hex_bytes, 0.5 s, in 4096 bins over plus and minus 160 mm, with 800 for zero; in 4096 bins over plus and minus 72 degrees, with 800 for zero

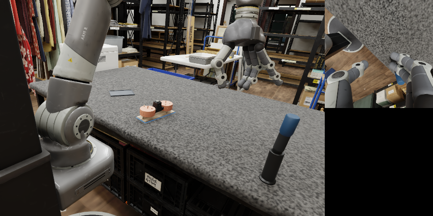R 233 150 581, 0 99 -13, 99 2 15, 58, tips 0 -41 176, 30 39 178, 0 39 178, -30 123 158. Base. Camera 427, 3 40 92, 100 -7 0

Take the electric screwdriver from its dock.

3DCB1E8A482D8DF9BE9E3800800800800800800800800800800800800800800800
